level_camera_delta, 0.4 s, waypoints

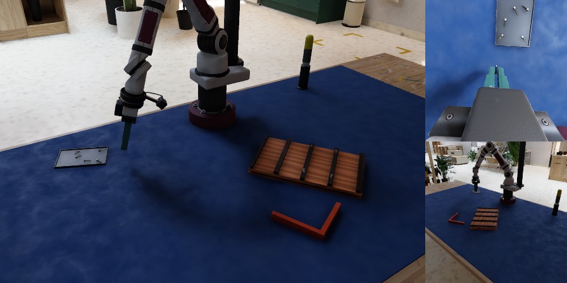R -253 586 926, -25 97 0, -10 -2 100, 6. Camera 653, 0 53 85, 100 -1 0

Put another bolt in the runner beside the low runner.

R660496474511478455494
